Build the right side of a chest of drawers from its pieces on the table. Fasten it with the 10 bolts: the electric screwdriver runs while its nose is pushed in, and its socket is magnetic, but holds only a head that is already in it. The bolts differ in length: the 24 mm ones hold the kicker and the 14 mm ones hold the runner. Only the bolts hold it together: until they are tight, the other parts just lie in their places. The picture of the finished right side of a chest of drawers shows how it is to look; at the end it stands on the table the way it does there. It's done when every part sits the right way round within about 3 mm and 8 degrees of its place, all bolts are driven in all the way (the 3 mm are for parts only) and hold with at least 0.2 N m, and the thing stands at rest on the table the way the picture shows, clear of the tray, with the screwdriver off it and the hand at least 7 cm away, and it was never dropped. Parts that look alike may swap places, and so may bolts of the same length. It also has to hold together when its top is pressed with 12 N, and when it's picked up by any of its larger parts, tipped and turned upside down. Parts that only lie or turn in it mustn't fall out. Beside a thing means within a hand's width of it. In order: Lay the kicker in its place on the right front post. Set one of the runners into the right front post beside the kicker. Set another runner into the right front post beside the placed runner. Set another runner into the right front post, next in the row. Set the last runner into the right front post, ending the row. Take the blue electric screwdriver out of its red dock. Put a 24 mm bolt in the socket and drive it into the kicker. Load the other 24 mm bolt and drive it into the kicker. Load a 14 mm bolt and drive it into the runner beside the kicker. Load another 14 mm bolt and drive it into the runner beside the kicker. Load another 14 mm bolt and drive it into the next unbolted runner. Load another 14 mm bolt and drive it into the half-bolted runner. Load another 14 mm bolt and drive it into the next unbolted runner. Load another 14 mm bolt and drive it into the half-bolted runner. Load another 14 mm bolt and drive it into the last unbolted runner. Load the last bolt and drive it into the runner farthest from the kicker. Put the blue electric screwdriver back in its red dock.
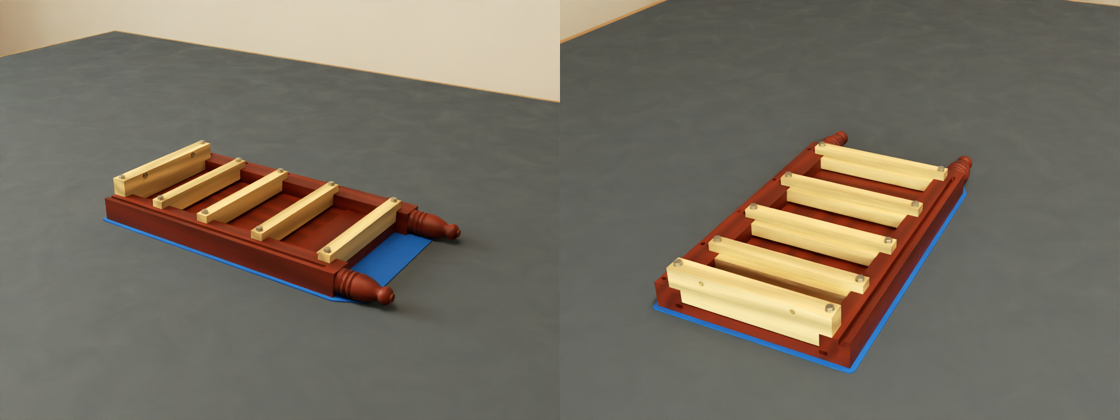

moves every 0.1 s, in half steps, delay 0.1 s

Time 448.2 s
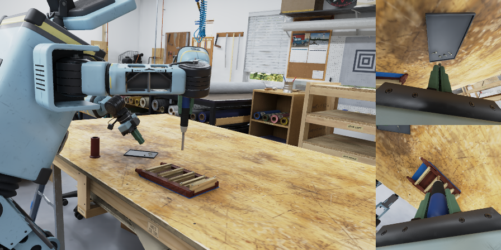C511 R499548562500600500597500522032e506510487 L455595608562577515534457583002e353554638

R466472542 L517484475559558488500
R466462545e483464544 L521476476563556486500
R463472542 L518484473566554489500
R465466543e480470544 L518478476566550489500
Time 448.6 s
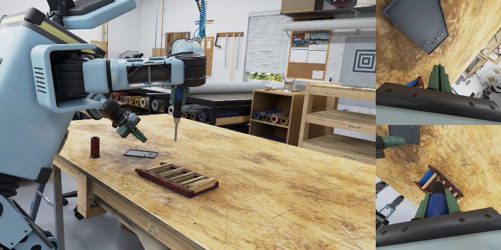C511 R492542571500600499598500522032e502504497 L459591603576562518555423533002e355550639

R466466542 L520480475569546489500
R467464540e476470543 L521478476572542488500
R467468540e474462539 L520478475573538490500
R466472539 L518480476577534491500
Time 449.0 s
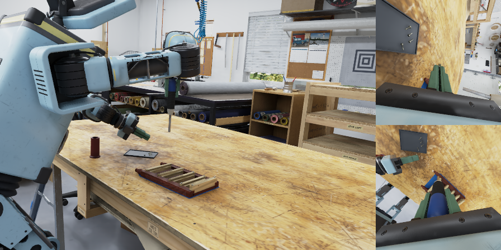C511 R484535581500600499598501522032e497496507 L464586597588544520548418470002e360547639

R471478533 L517482475579530492500e539484495
R479480527 L518478476580528491500
R485492517 L517480475580524491500
R493500508 L517480475582518492500e549484487
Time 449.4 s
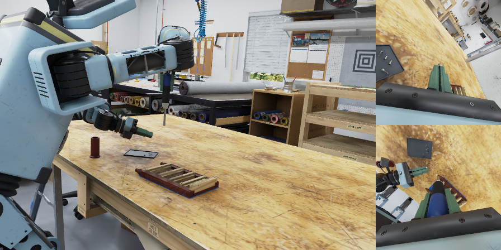C511 R479532587500600499598501522032e493494513 L467582592595524521531451419002e369544637

R497500503 L518478476576514492500
L521480482566510494500
L526482488546506496500
L533484499523502499500
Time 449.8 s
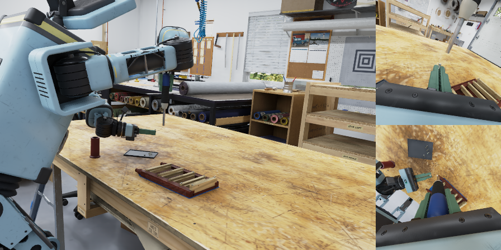C511 R479532587500600499598500522032e493494513 L472577588597508522522495403002e379540633

L530488505508500499500
L522492506
L513496503
hold
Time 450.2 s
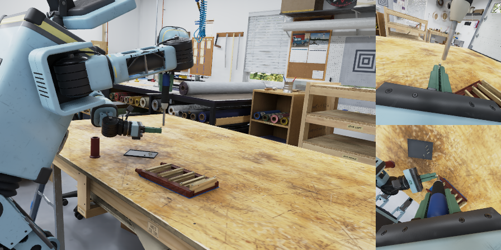C511 R479532587500600499597501522032e493494513 L477575588597507522522498402002e382539632

hold
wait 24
R496500502
R492500503
R490502505
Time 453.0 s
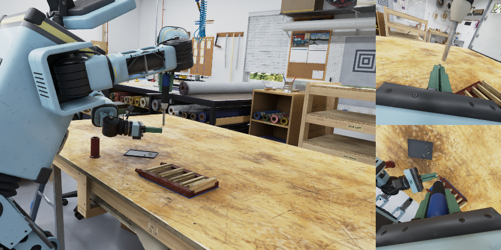C511 R478532587500600499598501522032e492494514 L477575588597507522522498402002e382539632

R490502505
R495502503
hold
hold
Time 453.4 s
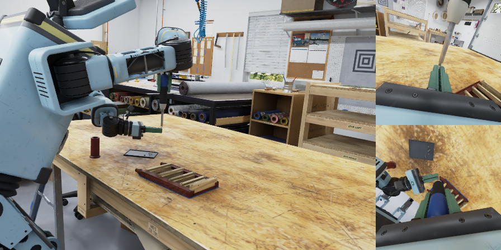C511 R477533588500600499598500522032e492494514 L477575588597507522522498402002e382539632

hold
L500498500
Le506494500
hold
hold
